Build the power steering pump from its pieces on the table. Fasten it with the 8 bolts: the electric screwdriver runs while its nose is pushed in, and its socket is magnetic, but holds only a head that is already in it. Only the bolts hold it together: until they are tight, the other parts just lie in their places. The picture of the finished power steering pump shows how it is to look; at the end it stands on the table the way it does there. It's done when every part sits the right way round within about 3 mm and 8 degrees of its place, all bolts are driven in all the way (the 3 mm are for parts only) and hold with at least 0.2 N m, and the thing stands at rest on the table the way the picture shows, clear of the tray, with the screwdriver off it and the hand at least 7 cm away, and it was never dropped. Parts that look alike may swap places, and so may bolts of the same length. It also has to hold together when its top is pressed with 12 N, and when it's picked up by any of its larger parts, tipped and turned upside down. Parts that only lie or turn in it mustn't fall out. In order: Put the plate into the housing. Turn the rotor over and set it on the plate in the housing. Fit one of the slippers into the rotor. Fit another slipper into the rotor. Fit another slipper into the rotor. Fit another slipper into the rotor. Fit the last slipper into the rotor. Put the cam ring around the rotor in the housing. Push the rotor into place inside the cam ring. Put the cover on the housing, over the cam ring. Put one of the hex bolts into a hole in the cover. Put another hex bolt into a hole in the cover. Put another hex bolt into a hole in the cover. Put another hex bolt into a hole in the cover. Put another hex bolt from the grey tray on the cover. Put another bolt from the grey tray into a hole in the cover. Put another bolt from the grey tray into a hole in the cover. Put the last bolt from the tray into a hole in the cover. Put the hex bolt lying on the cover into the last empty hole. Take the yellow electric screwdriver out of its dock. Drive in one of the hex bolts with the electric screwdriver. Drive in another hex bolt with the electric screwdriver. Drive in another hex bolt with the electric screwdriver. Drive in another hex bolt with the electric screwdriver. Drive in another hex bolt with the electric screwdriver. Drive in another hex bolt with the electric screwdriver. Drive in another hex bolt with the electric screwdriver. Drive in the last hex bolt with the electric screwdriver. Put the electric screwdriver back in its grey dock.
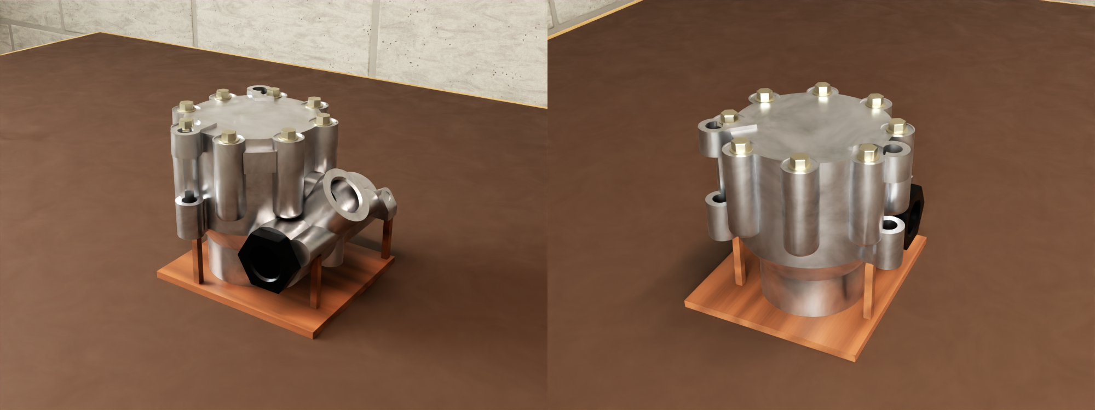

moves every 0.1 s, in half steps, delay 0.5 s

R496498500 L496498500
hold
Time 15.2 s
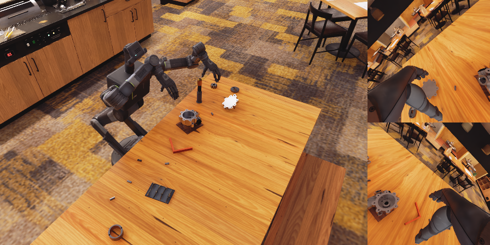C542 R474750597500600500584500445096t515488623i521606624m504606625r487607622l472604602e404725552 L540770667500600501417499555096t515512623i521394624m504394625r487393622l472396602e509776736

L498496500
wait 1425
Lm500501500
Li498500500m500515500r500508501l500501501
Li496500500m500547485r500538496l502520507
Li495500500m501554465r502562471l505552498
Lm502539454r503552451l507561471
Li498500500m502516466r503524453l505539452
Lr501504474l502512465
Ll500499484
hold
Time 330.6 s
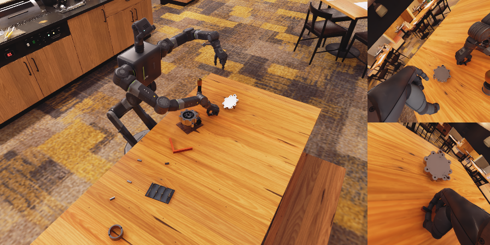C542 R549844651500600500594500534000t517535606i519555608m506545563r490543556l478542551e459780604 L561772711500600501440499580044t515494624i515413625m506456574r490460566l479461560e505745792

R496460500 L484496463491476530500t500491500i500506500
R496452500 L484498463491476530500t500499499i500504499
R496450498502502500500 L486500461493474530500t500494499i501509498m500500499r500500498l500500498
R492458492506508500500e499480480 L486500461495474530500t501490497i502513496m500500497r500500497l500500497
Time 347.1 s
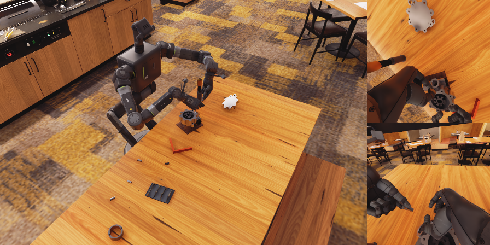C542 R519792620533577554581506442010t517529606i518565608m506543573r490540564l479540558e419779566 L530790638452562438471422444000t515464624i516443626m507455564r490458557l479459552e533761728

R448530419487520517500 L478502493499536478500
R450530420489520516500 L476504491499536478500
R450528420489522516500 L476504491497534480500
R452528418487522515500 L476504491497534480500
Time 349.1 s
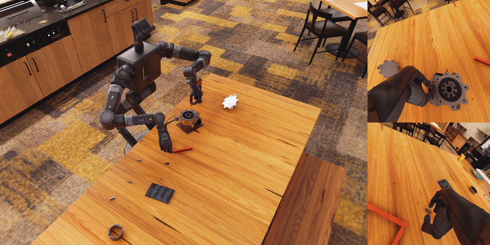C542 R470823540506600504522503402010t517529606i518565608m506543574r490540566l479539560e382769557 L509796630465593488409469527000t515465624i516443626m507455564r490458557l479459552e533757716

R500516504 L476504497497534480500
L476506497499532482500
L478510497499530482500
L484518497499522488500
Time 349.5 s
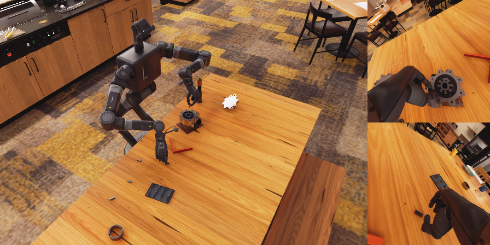C542 R465834531500600500514500401010t517529606i518565608m506543574r490540566l479539560e383772558 L504798628477597495414482548000t515465624i516443626m507455564r490458557l479459552e532756713

L490530500498512494500
L496532502
L498518502
hold
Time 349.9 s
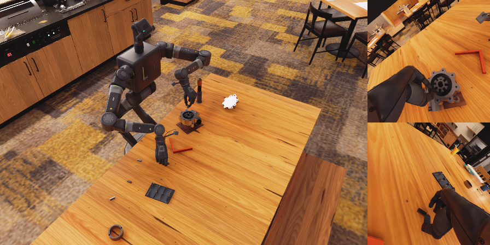C542 R465838531500600499514499401010t517529606i518565608m506543574r490540566l479539560e383773559 L500799628489599498426493566000t515465624i516443626m507455564r490458557l479459552e532755711

hold
L500498504
hold
L500498504500500498500t500493498
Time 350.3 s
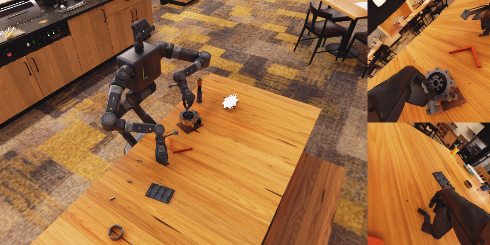C542 R465838531500600499514499401010t517529606i518565608m506543574r490540566l479539560e383773559 L499805627493600498431497572000t515465624i516443626m507455564r490458557l479459552e532758711

hold
hold
Lt501493498
hold
hold
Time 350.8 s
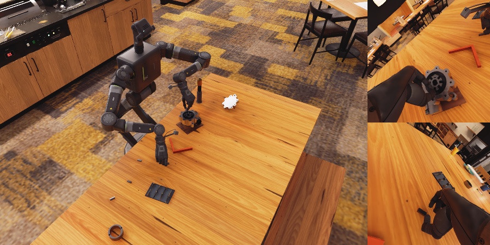C542 R465838531500600499514499401010t517529606i518565608m506543574r490540566l479539560e383773559 L499805627493600498431497572000t515465624i516443626m507455564r490458557l479459552e532758712

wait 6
Lt502493498
hold
hold
hold
hold
Lt501493498
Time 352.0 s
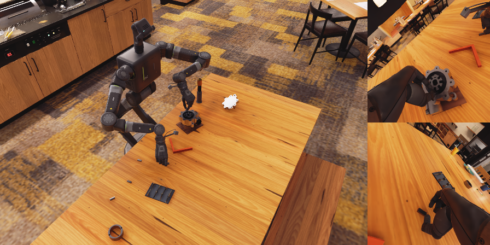C542 R465838531500600499514499401010t517529606i518565608m506543574r490540566l479539560e383773559 L499805627494600498431497572000t515464624i516443626m507455564r490458557l479459552e532758711

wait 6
Li501508497
hold
hold
Li501507498
hold
hold
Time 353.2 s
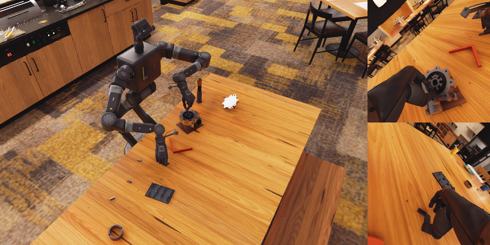C542 R465838531500600499514499401010t517529606i518565608m506543574r490540566l479539560e383773559 L499805627494600498431497572000t515465624i516443626m507455564r490458557l479459552e532758711

hold
hold
hold
hold
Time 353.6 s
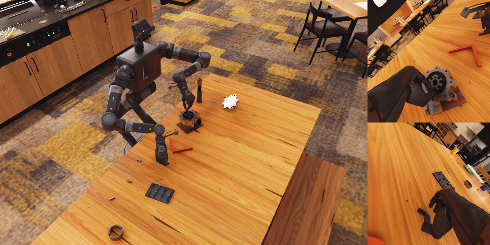C542 R465838531500600499514499401010t517529606i518565608m506543574r490540566l479539560e383773559 L499805627494600498431497572000t515465624i516444625m507455564r490458557l479459552e532758711

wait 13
Lt500493498
Li501508497
hold
Lt501493498
hold
hold
hold
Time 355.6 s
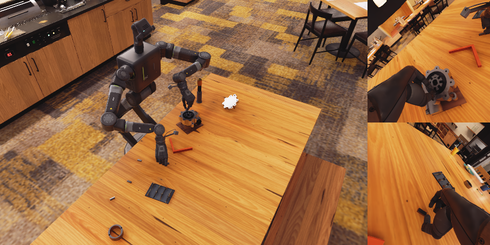C542 R465838531500600499514499401010t517529606i518565608m506543574r490540566l479539560e383773559 L499805627494600498431497572000t515465624i516444626m507455564r490458557l479459552e532758711

hold
Li501507498
hold
Lt502493498
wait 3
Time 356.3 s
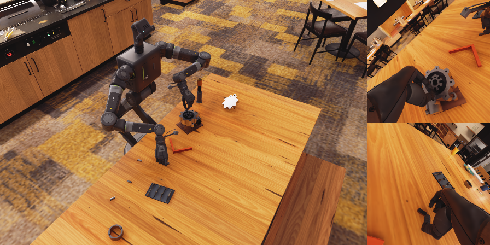C542 R465838531500600499514499401010t517529606i518565608m506543574r490540566l479539560e383773559 L499805627494600498431497572000t515465624i516444625m507455564r490458557l479459552e532758711

hold
hold
hold
L500498502t501493498
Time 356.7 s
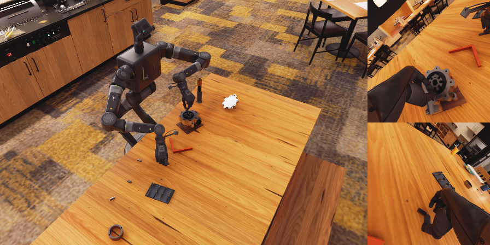C542 R465838531500600499514499401010t517529606i518565608m506543574r490540566l479539560e383773559 L499805627494600498431497572000t515465624i516444626m507455564r490458557l479459552e532758711

L500502502500496498500
L500506504500492494500
L500508504498492492500
L500506504
L500504502500498498500
L500504502
L500502502500500500500
L498500502498504500500
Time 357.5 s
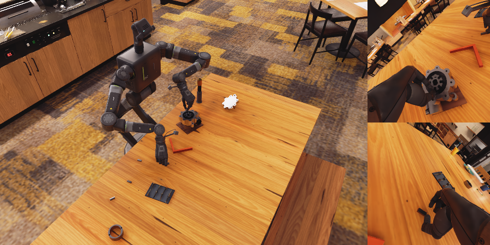C542 R465838531500600499514499401010t517529606i518565608m506543574r490540566l479539560e383773559 L499806627496600498428499570000t515465624i516444626m507455564r490458557l479459552e531759710

L498498502498508500500e502492506
L498498502498512500500
L498498502498516500500
L498500502498522500500
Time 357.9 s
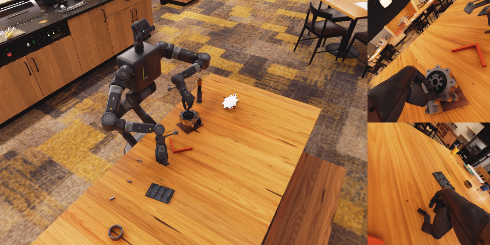C542 R465838531500600499514499401010t517529606i518565608m506543574r490540566l479539560e383773559 L499807627498600498427500569000t515465624i516444626m507455564r490458557l479459552e531759709

L500498502498524500500
L500498504498526500500
L498498502498524500500
L498498502498522500500
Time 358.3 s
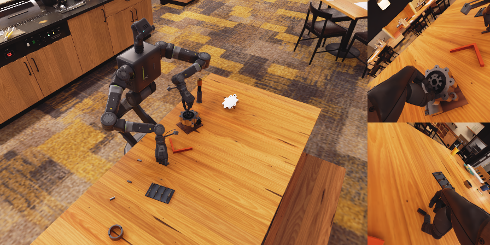C542 R465838531500600499514499401010t517529606i518565608m506543574r490540566l479539560e383773559 L499808627498600497432501573000t515465624i516444626m507455564r490458557l479459552e531758711

L500498500498520500500
L502498500498520500500
L502498500498518500500
L502498500498518500500
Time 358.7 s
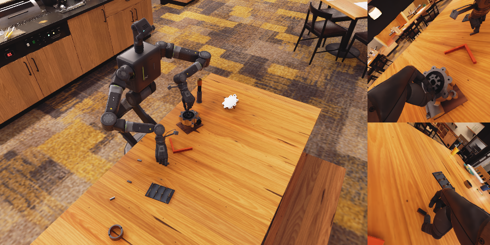C542 R465838531500600499514499401010t517529606i518565608m506543574r490540566l479539560e383773559 L499808627497600496444501583000t515465624i516444626m507455564r490458557l479459552e532758716

L500498500498512498500
L500498502
hold
hold
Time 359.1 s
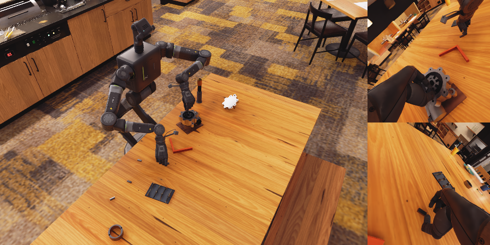C542 R465838531500600499514499401010t517529606i518565608m506543574r490540566l479539560e383773559 L499808627497600496457502590000t515465624i516444626m507455564r490458557l479459552e533757719

hold
hold
hold
hold
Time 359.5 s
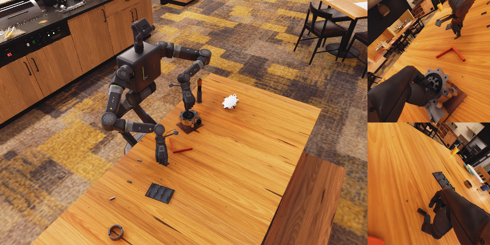C542 R465838531500600499514499401010t517529606i518565608m506543574r490540566l479539560e383773559 L499808626497600495463503593000t516464624i516445625m507455564r490458557l479459552e533757720

hold
hold
hold
hold
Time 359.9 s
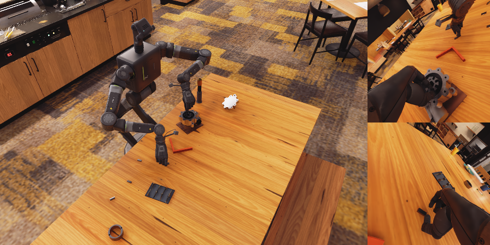C542 R465838531500600499514499401010t517529606i518565608m506543574r490540566l479539560e383773559 L499808626497600495463503593000t516464624i516445625m507455564r490458557l479459552e533757720

hold
hold
Lt500494499
hold
hold
Lt501494498
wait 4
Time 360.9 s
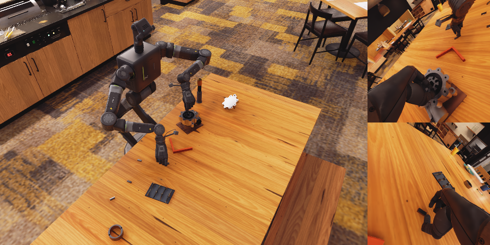C542 R465838531500600499514499401010t517529606i518565608m506543574r490540566l479539560e383773559 L499808626497600495463503593000t515464624i516445625m507455564r490458557l479459552e533757720

hold
hold
hold
hold
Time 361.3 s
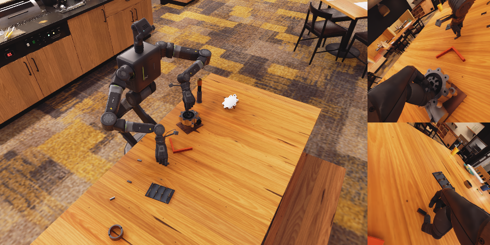C542 R465838531500600499514499401010t517529606i518565608m506543574r490540566l479539560e383773559 L499808626497600495463503593000t515464624i516445625m507455564r490458557l479459552e533757720

hold
hold
hold
hold
hold
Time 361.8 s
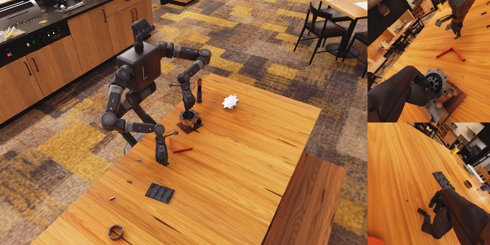C542 R465838531500600499514499401010t517529606i518565608m506543574r490540566l479539560e383773559 L499808626497600495463503593000t515464624i516445625m507455564r490458557l479459552e533757720

hold
hold
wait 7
L500492504500494500500e500492496
L500484506498486498500
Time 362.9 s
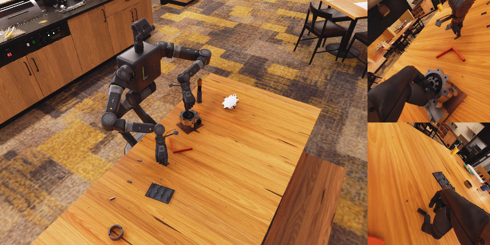C542 R465838531500600499514499401010t517529606i518565608m506543574r490540566l479539560e383773559 L499808626497600495463503593000t515464624i516445625m507455564r490458557l479459552e533757720

L498484506496474496500
L500492506496466494500
L498496506496462494500
L500496504494460494500
L498496504494460494500e492510460
L500496506494460494500
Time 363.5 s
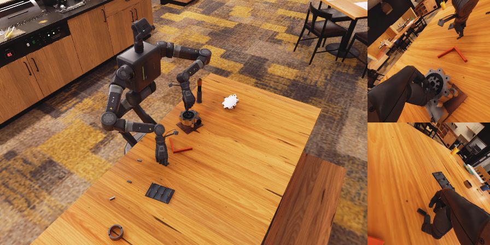C542 R465838531500600499514499401010t517529606i518565608m506543574r490540566l479539560e383773559 L499806627499600494455505589000t515463624i516445625m507455564r490458557l479459552e533756718

L498496506496472496500
hold
L500498502
hold
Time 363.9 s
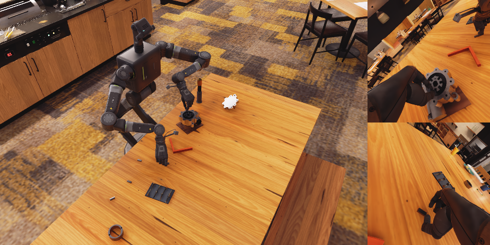C542 R465838531500600499514499401010t517529606i518565608m506543574r490540566l479539560e383773559 L499806627505600491433510574000t515463624i516445625m507455564r490458557l479459552e531759712

hold
hold
hold
hold
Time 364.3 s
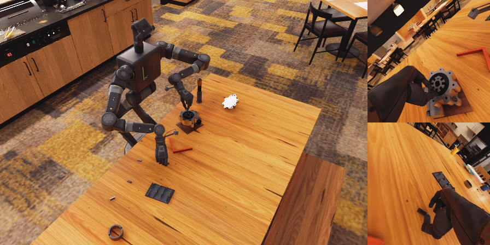C542 R465838531500600499514499401010t517529606i518565608m506543574r490540566l479539560e383773559 L499805627507599490425512565000t515463624i516445625m507455564r490458557l479459552e530760708

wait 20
Lt502493498i501505498
hold
hold
Lt501494498
Lt500494498
Li501506498
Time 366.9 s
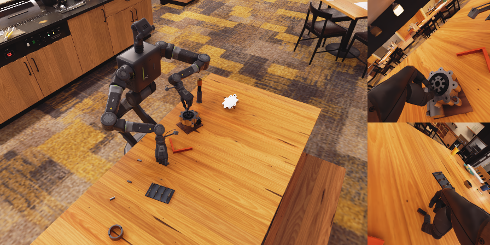C542 R465838531500600499514499401010t517529606i518565608m506543574r490540566l479539560e383773559 L499805627507599490425512565000t515463624i516445625m507455564r490458557l479459552e530760708

hold
hold
hold
hold
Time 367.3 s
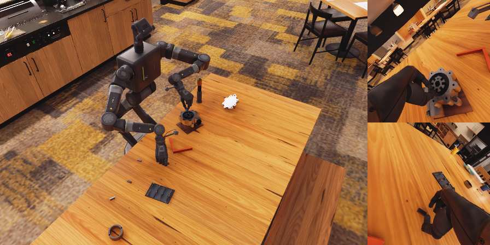C542 R465838531500600499514499401010t517529606i518565608m506543574r490540566l479539560e383773559 L499805627507599490425512565000t516463624i516445625m507455564r490458557l479459552e530760708

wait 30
L500502502504500500500
L500506500510498502500
L500508500510498502500
L500506500
L498506502
